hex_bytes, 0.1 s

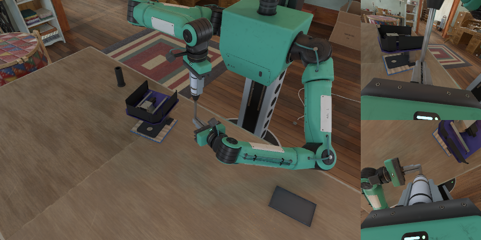R 47 557 728, 1 100 0, -48 0 88, 36. L 51 717 718, -48 16 86, 88 0 48, 2. Base. Camera 883, -1 70 71, 100 2 0

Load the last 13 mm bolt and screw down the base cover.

800800800800800800C2A7FF808801800800800D8F800800800
